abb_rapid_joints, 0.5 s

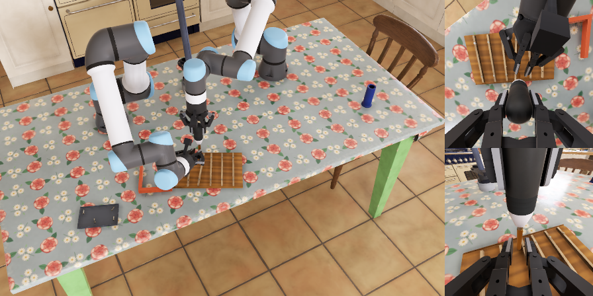R joints -5 30 100 72 55 20, 483 -181 853, -63 63 -44, 70 71 1, 20. L joints 44 28 79 109 91 14, 458 -152 954, 4 -3 -100, -50 -87 0, 35. Camera 1603 -565 2151, -62 28 -73, 42 91 -1
T_ROB_R: MoveAbsJ [-4.6,29.6,99.8,72.2,54.6,20.1], vmax, fine, tool0;
T_ROB_R: g_MoveTo 20.0;
T_ROB_L: MoveAbsJ [44.3,27.7,78.6,108.8,90.6,14.4], vmax, fine, tool0;
T_ROB_L: g_MoveTo 35.4;

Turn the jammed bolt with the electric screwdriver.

T_ROB_L: MoveAbsJ [44.3,27.6,78.5,108.7,90.6,14.3], vmax, fine, tool0;
T_ROB_L: g_MoveTo 25.3;
